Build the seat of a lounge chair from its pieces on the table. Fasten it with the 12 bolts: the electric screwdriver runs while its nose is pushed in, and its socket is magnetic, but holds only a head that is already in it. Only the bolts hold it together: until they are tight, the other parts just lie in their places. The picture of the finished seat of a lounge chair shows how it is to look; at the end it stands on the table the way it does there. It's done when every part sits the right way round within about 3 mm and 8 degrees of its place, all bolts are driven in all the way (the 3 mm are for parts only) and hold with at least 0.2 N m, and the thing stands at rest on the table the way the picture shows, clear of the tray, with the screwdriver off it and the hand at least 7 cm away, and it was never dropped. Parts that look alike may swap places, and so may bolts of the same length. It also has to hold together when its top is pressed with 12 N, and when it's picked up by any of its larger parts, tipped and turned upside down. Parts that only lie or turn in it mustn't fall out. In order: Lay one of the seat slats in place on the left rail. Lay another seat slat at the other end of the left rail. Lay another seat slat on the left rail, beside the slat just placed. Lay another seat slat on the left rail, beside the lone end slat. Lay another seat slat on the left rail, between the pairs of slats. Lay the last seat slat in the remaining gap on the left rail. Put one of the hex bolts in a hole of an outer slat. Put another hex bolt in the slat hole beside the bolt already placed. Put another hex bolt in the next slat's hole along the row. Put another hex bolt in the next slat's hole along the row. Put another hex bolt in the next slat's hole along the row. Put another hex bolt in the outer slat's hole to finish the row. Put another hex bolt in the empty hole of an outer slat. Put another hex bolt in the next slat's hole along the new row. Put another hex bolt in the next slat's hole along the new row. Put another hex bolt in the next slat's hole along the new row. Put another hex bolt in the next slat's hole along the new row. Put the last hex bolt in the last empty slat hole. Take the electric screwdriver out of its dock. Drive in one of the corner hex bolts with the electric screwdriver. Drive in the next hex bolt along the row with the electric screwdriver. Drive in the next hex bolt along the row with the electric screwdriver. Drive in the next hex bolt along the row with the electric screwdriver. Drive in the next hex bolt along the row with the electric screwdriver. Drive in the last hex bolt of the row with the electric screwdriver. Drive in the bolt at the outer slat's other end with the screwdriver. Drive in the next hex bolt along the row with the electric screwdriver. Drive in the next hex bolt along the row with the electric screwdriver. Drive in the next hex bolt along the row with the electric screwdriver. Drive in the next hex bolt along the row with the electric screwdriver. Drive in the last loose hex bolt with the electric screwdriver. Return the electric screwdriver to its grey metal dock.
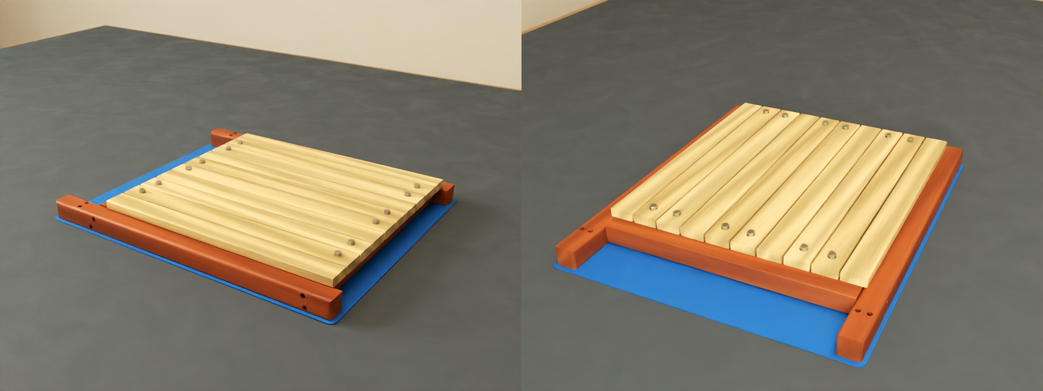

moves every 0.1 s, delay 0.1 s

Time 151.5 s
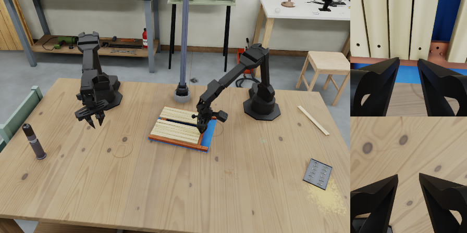C541 R403715478494600500426496433027 L530741498500600496536504593027

L494465493497499506514
L494469493
L494473493
hold
L494480495
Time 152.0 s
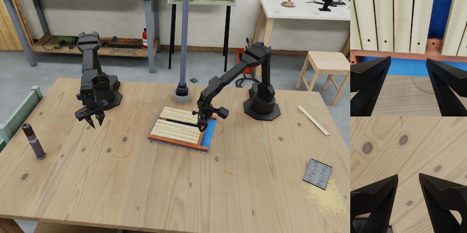C541 R403715478494600500426496433027 L530736497498600495535505594046

hold
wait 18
L494483495498500504500
hold
hold
hold
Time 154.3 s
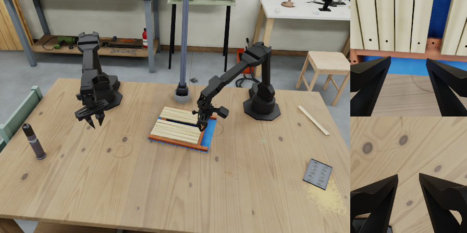C541 R403715478494600500426496433027 L530735497499600496535505594046

hold
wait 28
R499494500498500499500 L497486495
R497493506498500498500 L504486493498498503500
R494493517498499494503 L514486488498496503500
R490494531499499488500 L526483480498493502500
